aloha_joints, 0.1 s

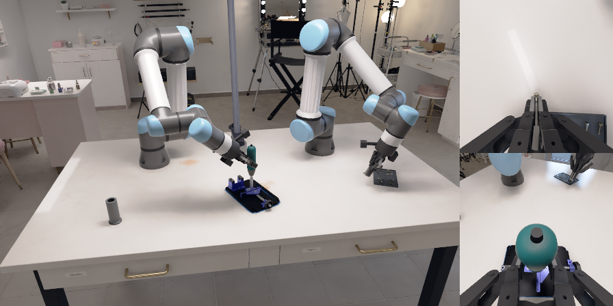R joints 14 12 115 115 43 -107, 437 -10 159, -31 67 -67, 90 43 0, 35. L joints -39 3 128 112 82 28, 427 499 70, -16 -31 -94, -92 38 3, 3. Camera 1625 -211 785, -89 9 -44, 12 99 -3
[-0.674, 0.061, 2.235, 1.960, 1.431, 0.485, 0.03, 0.239, 0.213, 2.006, 1.999, 0.755, -1.865, 0.41]

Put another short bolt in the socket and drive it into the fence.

[-0.600, 0.121, 2.168, 1.815, 1.332, 0.503, 0.00, 0.239, 0.212, 2.008, 2.002, 0.755, -1.865, 0.29]
